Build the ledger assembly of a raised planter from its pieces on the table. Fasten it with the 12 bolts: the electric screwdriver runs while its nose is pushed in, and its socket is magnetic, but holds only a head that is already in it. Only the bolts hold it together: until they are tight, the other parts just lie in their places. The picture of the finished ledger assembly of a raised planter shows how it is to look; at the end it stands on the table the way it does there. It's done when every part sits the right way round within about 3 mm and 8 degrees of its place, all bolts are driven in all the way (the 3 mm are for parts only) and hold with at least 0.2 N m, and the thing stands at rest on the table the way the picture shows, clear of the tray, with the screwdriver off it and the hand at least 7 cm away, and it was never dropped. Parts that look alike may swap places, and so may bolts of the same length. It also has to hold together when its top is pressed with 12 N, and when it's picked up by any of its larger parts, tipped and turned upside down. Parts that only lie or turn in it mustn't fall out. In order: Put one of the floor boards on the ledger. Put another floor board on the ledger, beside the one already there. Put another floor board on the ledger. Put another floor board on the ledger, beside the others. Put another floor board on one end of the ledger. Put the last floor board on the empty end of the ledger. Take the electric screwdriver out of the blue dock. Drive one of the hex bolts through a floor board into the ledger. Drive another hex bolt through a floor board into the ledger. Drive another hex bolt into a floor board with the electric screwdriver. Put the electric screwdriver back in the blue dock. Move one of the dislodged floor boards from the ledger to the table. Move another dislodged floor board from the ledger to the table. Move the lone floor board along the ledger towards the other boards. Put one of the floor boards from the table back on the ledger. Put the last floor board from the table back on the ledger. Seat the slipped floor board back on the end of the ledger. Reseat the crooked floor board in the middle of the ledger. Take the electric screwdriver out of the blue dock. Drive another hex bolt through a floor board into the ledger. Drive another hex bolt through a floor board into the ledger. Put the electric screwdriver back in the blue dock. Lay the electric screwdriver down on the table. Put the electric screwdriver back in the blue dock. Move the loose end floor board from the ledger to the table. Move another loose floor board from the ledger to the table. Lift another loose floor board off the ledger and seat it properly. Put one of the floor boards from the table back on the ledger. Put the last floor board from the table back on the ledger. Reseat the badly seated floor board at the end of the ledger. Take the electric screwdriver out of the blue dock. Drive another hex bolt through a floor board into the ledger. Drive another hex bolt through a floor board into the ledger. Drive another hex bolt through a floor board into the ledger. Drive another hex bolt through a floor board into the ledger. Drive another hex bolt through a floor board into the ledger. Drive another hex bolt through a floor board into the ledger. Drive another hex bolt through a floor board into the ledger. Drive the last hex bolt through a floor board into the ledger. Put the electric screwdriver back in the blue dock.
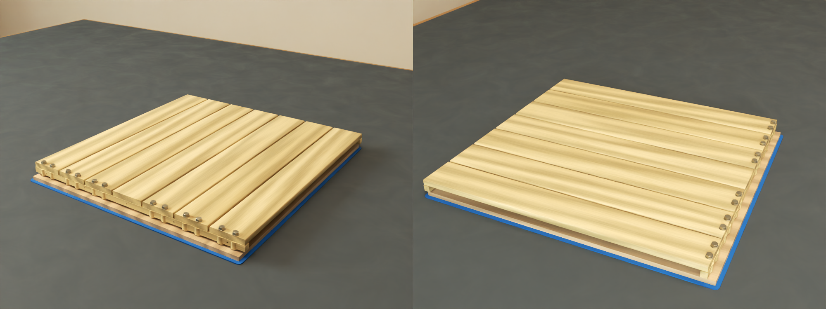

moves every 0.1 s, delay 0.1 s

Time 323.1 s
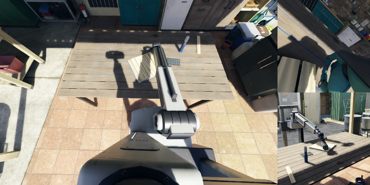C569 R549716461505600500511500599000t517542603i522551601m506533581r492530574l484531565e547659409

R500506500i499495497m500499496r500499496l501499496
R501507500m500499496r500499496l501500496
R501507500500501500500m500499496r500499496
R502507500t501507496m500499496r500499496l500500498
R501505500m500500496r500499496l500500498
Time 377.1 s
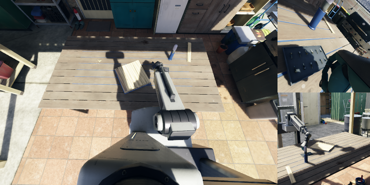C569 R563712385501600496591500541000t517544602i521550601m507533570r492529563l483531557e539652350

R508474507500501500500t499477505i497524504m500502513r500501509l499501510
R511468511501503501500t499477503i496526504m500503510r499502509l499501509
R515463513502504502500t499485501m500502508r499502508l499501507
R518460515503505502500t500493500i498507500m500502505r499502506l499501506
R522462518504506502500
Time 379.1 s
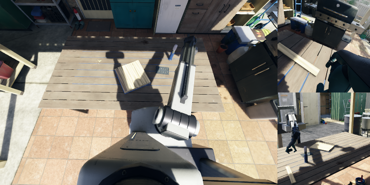C569 R635688433498594534599507486025t516518607i516578605m507537587r491531578l482533571e597635393

R529538514504507499500
R525541512504505499500
R520539509503504500500
R515535506
R510529504501501499500
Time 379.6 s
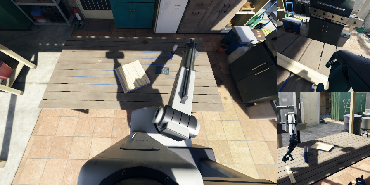C569 R646706438501593538597508479025t516518607i516578605m507537587r491531578l482533571e608653400

R506524503
R503514502
hold
hold
hold
hold
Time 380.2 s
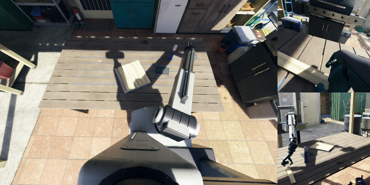C569 R648713439502592539597507478025t516518607i516578605m507537587r491531578l482533571e609659400

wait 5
R500502500
R500507500
R501511499
R501512498
R500511498
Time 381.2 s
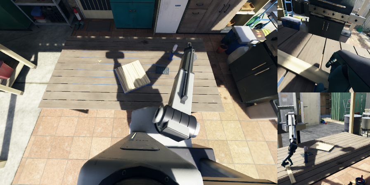C569 R648717438502592539597507478025t516518607i516578605m507537587r491531578l482533571e609662400

R500509499499500501500
R500507500
R500505501500500500500
R499505500
hold
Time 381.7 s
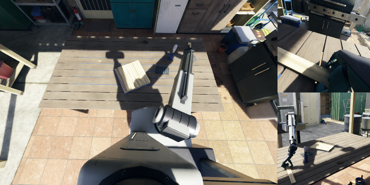C569 R649720438502592538597507478025t516518607i517578604m507537587r491531578l482533571e609665400

Ri499501501
hold
hold
Ri498501502
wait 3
Rt500501499i499500501
Rt501504498i500496501
Rt501504498
R499503501t501504498
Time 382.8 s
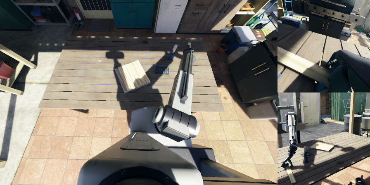C569 R649720438503592538597506478020t517521605i517576605m507537587r491531578l482533571e609665400

R499503501t501505499i500496501
Rt500499500i500496500
Ri500495501
Rt500501500i500498500l501500499
Rt500506498i500496499m500499497r500499497l501499497
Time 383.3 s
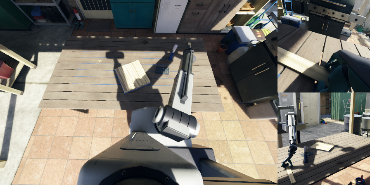C569 R649720438502592538597507478018t517521605i517573605m507537587r491531578l482533571e609665400

Rt501510497i501494497m500498496r500499496l501499496
Ri501493498m500498496r500499496l501499496
Ri501492498m500498496r500499496l502499496
Rm500498496r500499496l501499496
Rm500499496r500499496l501499496
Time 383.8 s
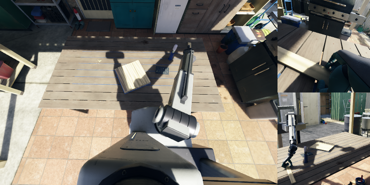C569 R648720438502592538597507478015t517523604i517573604m507534581r491530573l484531565e609665400

Rm500499496r500499496l501499496
Rm500499496r500499496l501500496
Rm500499496r500499496
Rm500499496r500500496l500500498
Rm500499496r500500496l500500498
R500500501m500500496r500500496
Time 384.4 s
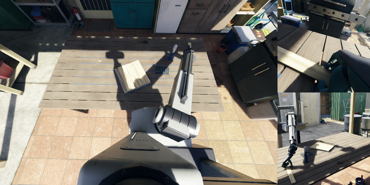C569 R648720438502592538597507478014t517523604i517572604m507532573r492529567l484530558e609665400

R500498501t501509497l500501499
R499499496m500501498r500500497
R497501490t501510497
R496500484i501493498
R496500480t500509497
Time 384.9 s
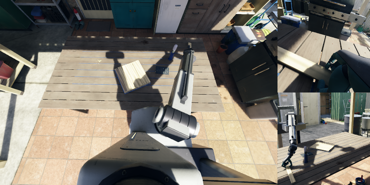C569 R648719435502592538597507478013t517524604i517572604m507533570r492528564l483531557e608664396

R496500478i501492498
R495501476
R495501474
R495501472i501492497
R494501471
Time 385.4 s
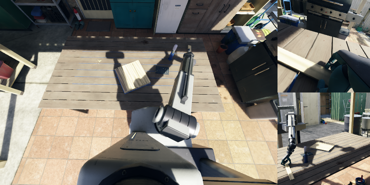C569 R645719422502592538597507478013t517524604i517572605m507533570r492528564l483531557e605664383

R493501471
R493501470
R493501468
R492501468
R492501469
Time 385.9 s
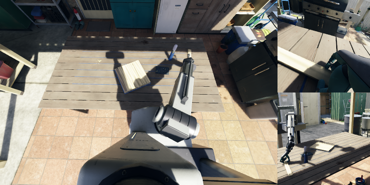C569 R641719405502592538597507478013t517524604i517572604m507533570r492528564l483531557e601663366

R494501469
R495501469
R496501471
R497501475
R497501478
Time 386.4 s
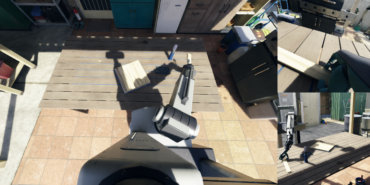C569 R638719388502592538597507478013t517524604i517572604m507533570r492528564l483531557e597662351

R497501480
R497501483
R498500486t500507498i501494498
R499500492t500503499i500498499r500500499
Rt500499500i500501500r500501500
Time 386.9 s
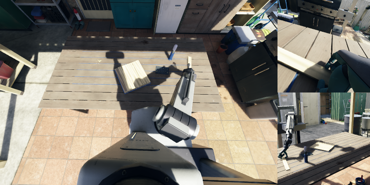C569 R637719379502592538597507478013t517524604i517572605m507533570r492528564l483531557e596661343

Rr499500500
Ri500501500r500500499
Rt500498500i500502500r500500499
Rt500497501i500503500
Rt499494502i499506501m500500504r500500503l500500502
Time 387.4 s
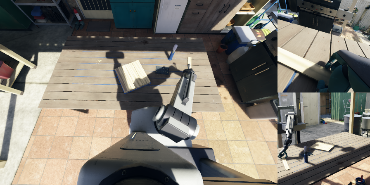C569 R637719379502592538597507478016t517522605i517574604m507533570r492529564l483531557e596661343

Rm500502509r500499506l499500508
Ri499503500r500501509l499500505
Rm500503509l499501508
Rm500502507r500503507l500501507
Rm499501506l500501506
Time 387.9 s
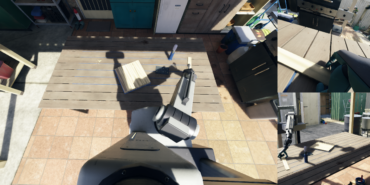C569 R637719379502592538597507478025t516518606i516579605m507536582r492530574l482532566e596661343

R500497500m499501504l500501504
R500493500r500500501
R501489501m500500502l500500502
R501487501
R501490500l500500501
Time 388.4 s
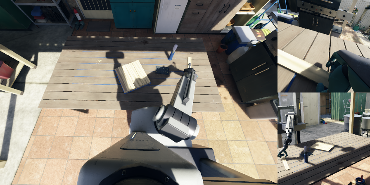C569 R637715378502592538597507478025t516517606i516579605m506536587r492531578l482532570e596657343

R500496500
hold
hold
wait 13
R501499502
R503495507497500501500
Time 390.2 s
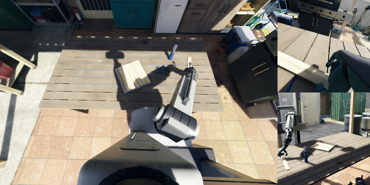C569 R637713378502592538597507478025t516517606i516579605m506536587r492531578l482532570e596656343

R506491513493500502500
R510491523489499502500
R514493531485498503500
R514495536483498504500
R514497538482498504500
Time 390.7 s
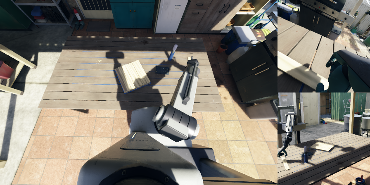C569 R642710390496598517597507478025t516517606i516579605m506536587r492531578l482532570e604651364

R514500538481499504500
R514502538482499504500
R514506538483498504500
R514509536484498503500
R511513527489499502500
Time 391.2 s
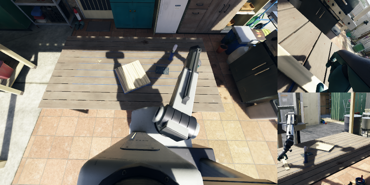C569 R650712409489598483597507478025t516517606i516579605m506536587r492531578l482532570e616653399

R507514517494499501500
R503509508
R501503502
R500500500500500500500
hold
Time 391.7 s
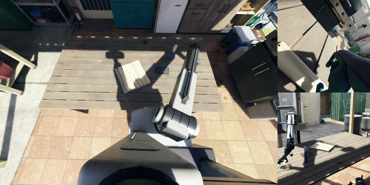C569 R652716413488597478597507479025t516517606i516579605m506536587r492531578l482532570e619658406

hold
hold
R500500500
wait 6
R498500499505501499500
R495501496512501498500
R493501494516501497500
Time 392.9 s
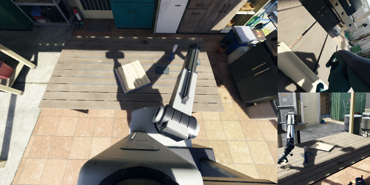C569 R650716412490599489597508479025t516517606i516579605m506536587r492531578l482532570e617657401

R492501494516501496500
R492501495516501496500
R492501496516501496500
R492502495517502496500
R493502495517502497500
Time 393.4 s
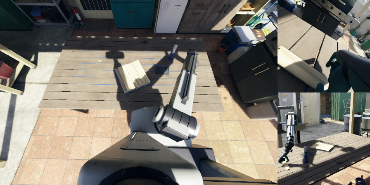C569 R647716411497599516597507478025t516517606i516579605m506536587r492531578l482532570e609658384

R493502495517501497500
R493502495516501496500
R495503497511501497500
R498506499
R500506500501500500500
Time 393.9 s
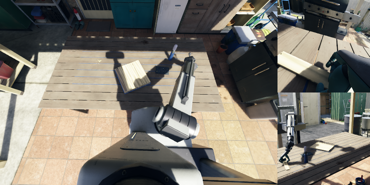C569 R644718410502592538597507479025t516517606i516579605m506536587r492531578l482532570e604662373

R500505500
R500505500
R500505500
R501504500i500500501
hold
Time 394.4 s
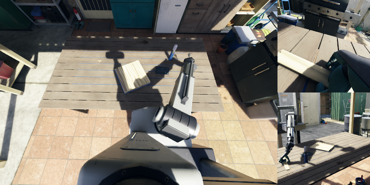C569 R644720410502592539597507479024t516517606i517578604m506536587r492531578l482532570e604664373

R500503500
hold
hold
Ri499502502
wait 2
Ri498502502
Rt500503499i499497501
Rt500504498i500496500
Rt500504498i500495500
R499504501t500499500
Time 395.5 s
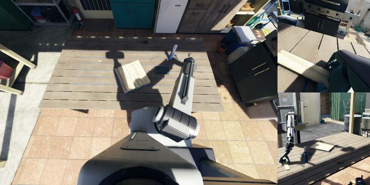C569 R645720410502592538597506479020t516521605i517575605m506536587r492531578l482532570e605664373

Rt500498501i500496501
Ri500496501
Ri500496501
Ri500496501
Ri500496501
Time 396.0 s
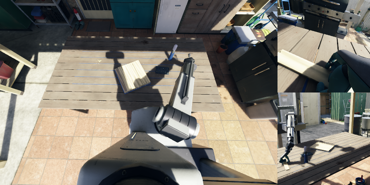C569 R645720410502592539597507479020t516519606i517572605m506536587r492531578l482532570e604664373

Ri500498501
Rt500504499i500498499m500500499
R499504501t500505499i500497499m500499497r500499497l501500497
Rt500505499i500496499m500498496r500499496l501499496
Rm500498496r500499496
R500504501m500499496r500499496l501499497
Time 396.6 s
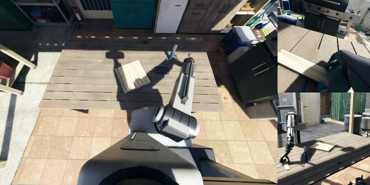C569 R644720410502592539597507479016t517521606i517570604m506534581r492530573l483531566e604664373

Rr500499496l501500497
Rm500500497
Rr500500497
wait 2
R500502501m500500499
R500498501
R500494501i501496499
R500491500t501504498i501495499
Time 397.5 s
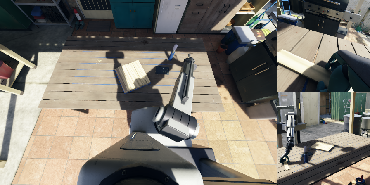C569 R644719410502592538597507479015t516521606i517569605m506534578r492529571l483531563e604663373

R500489501t501505498i501494499
R501487502t501506497i501493498m500499499r499500497l501500499
R501486502t500507497i501492497m500499497l501500498
R500486501i501491496m501499496r500500496l501500498
R500489500t499508497i501490496r500500496l501500498
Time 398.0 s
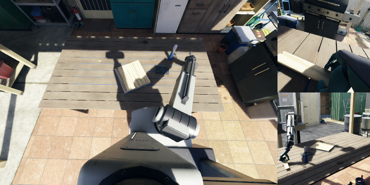C569 R644712410502592538597507479014t518523605i517570606m506533576r492529569l483531562e604657373

R500494500i502489495m500500497r500500496l501500498
R500499501t499509497m500500497r500500496l500500498
Rm500500497r500500496l500500498
Rm500500497
Rl501500499
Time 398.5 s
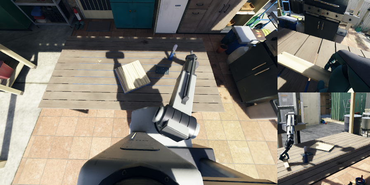C569 R644710410502592538597507479014t517523606i517570606m507533572r492529565l483531558e604656373

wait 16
Ri502488494
R499497500500499500500
R498490498500497500500
R497484496499493500500
R496482495498488501500
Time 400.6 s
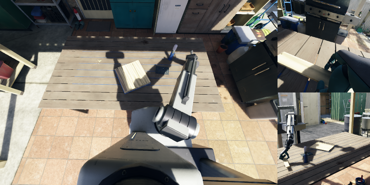C569 R643706409499593537599507486014t517522606i517570605m507533570r492529564l483531557e604652371

R496483495497483501500
R496485496497481500500
R496486496497482500500
R497488495497482500500
R497490495497482500500
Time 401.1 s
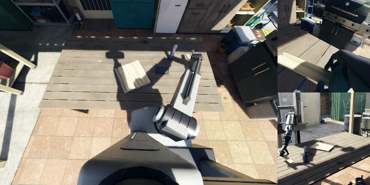C569 R641699406488595530598507516014t517522606i517569605m507533570r492529564l483531557e607644363

R496492495497481500500
R496494495497481500500
R495495495497481499500
R495497494497482499500
R495499494498482499500
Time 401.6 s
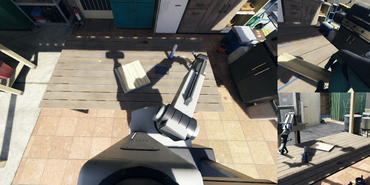C569 R638695402480596518586508551014t517522606i517569605m507533570r492529564l483531557e611640357

R495499495498482499500
R494500495497481499500t499508497
R494500495497481499500
R493500494498482499500
R493499494498482499500
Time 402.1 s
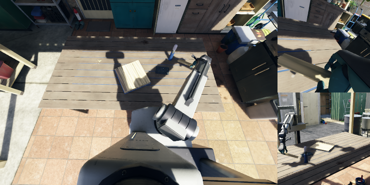C569 R634695399479597507563509577014t517522606i517569605m507533570r492529564l483531557e615639353

R493500494498482498500
R494500495499481498500
R494500494499481499500
R494499494498482499500
R494499494498482498500
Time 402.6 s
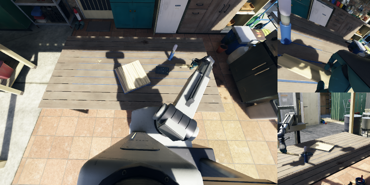C569 R631695395481598498537509593014t516522606i517569605m507533570r492529564l483531557e618639351

R494500494499481498500
R494500494499482499500
R493500493499482499500
R492500494499481498500
R492500494500481498500
